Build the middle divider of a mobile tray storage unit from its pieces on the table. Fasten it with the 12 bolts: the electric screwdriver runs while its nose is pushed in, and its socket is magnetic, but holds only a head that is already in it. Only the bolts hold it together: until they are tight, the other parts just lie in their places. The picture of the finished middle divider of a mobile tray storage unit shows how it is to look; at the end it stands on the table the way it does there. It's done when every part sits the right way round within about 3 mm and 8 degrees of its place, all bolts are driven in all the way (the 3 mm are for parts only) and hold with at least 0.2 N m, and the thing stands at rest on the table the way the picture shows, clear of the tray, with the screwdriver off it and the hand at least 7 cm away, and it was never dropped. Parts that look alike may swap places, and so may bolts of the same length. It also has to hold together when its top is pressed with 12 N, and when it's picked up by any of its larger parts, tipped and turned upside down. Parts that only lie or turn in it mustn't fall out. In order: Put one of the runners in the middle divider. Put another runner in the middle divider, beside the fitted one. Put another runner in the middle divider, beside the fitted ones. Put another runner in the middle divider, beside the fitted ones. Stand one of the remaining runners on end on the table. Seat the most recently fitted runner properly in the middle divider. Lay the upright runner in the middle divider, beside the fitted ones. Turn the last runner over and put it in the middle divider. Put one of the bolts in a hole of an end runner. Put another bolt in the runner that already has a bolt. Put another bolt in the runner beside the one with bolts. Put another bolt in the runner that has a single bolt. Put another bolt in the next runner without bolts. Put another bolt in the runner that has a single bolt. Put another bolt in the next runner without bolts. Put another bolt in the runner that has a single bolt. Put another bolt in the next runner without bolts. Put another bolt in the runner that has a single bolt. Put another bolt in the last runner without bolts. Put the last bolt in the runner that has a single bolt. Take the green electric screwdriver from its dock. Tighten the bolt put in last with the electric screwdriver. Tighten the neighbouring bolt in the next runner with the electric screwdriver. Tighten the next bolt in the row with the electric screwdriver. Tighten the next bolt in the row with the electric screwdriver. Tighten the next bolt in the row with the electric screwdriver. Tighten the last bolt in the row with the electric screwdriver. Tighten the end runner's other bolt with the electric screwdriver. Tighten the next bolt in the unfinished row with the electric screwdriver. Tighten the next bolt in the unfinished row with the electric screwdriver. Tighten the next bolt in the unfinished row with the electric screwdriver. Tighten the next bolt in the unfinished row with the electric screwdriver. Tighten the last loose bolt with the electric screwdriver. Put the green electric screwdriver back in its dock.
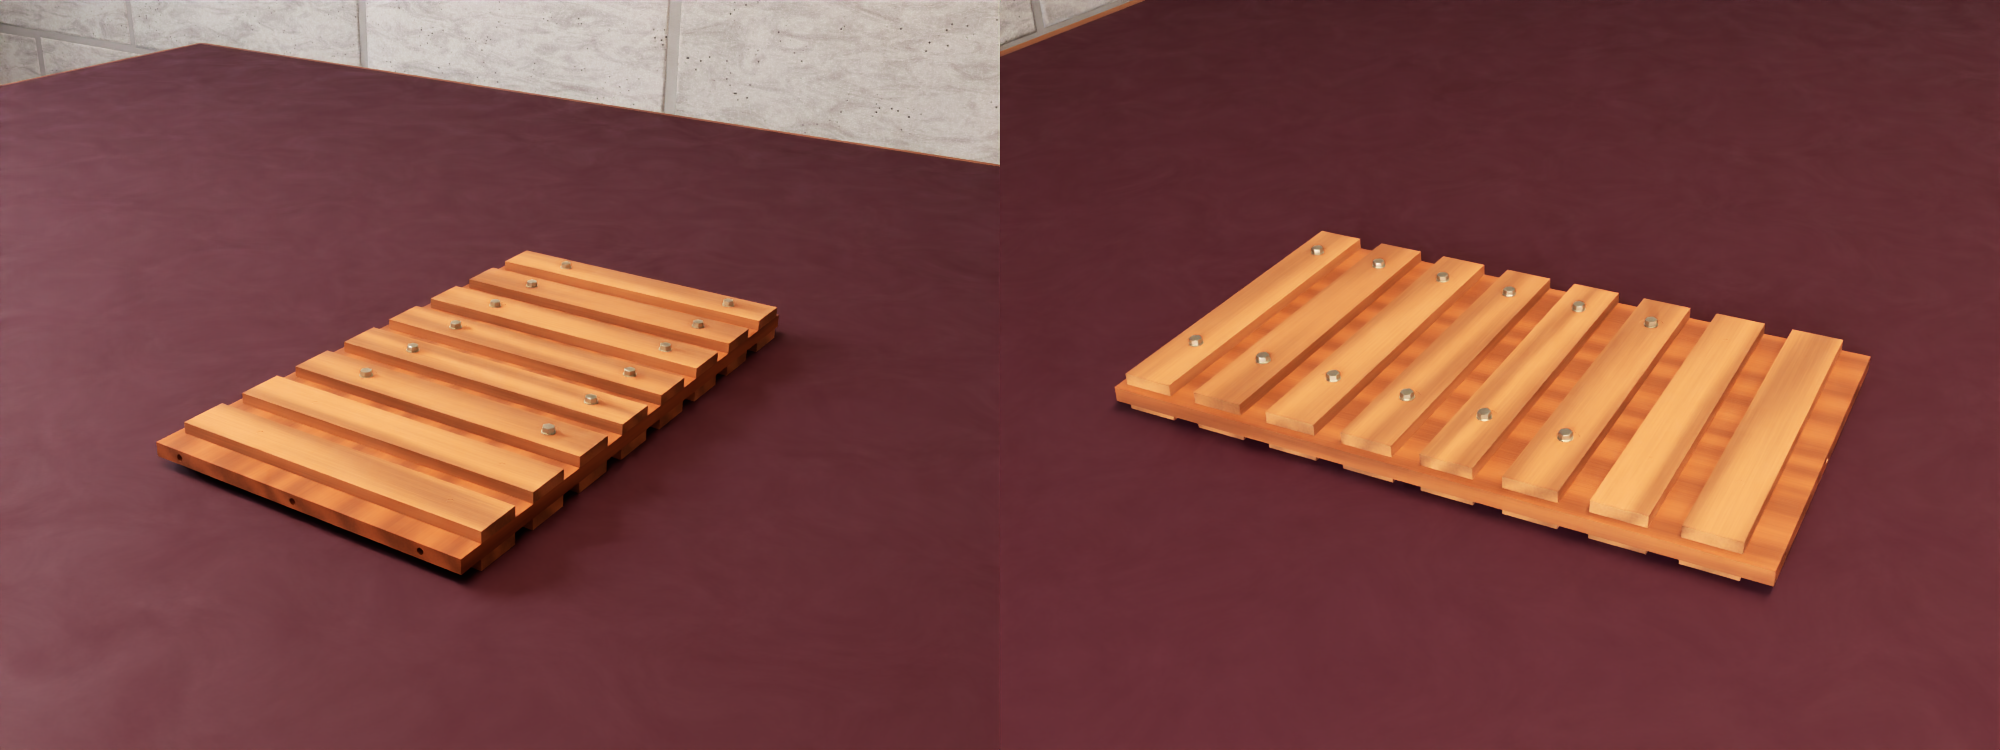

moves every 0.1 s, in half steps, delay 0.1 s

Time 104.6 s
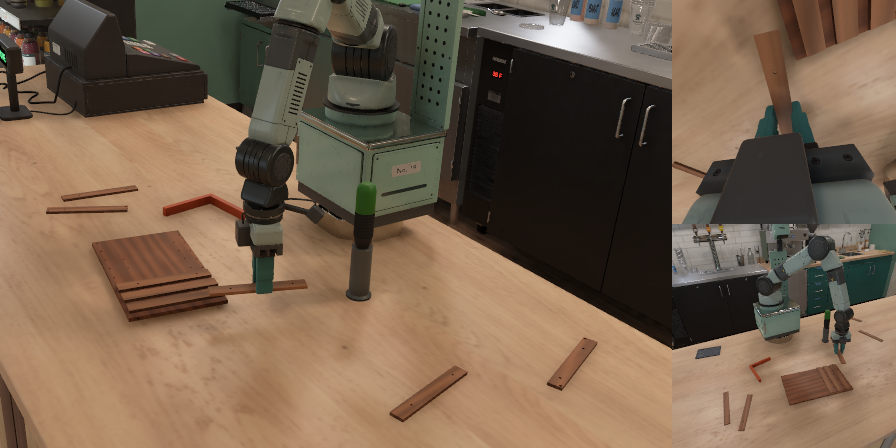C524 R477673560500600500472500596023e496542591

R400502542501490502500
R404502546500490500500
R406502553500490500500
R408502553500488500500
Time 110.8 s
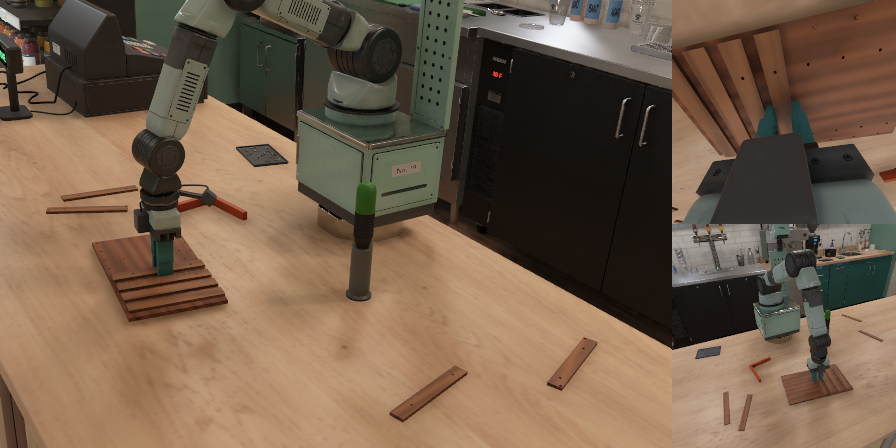C524 R431681585500600500455500590023e460550609

hold
R500502500
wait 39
R500502500500500500514
R500500500500500500504
hold
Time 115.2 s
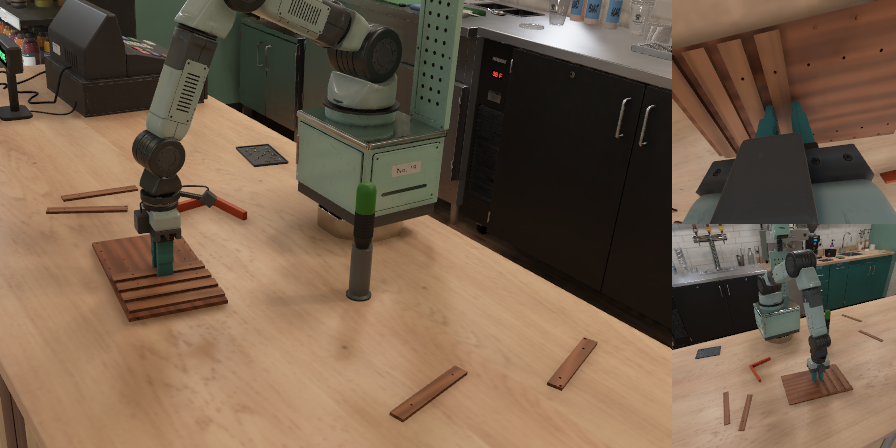C524 R431681584500600500455500589023e460551609

hold
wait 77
R500496500
R500490500
R500480500
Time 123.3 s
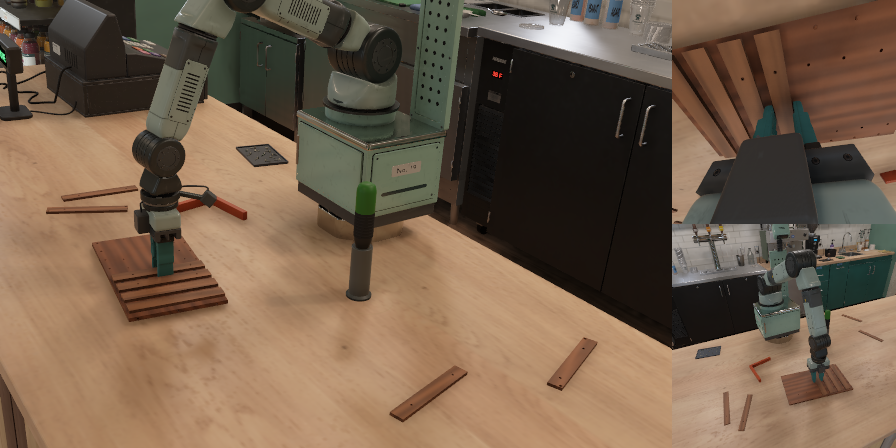C524 R431681584500600500455500590027e460550609

R498470501
R495464507
R489466518500500500505
R479472535
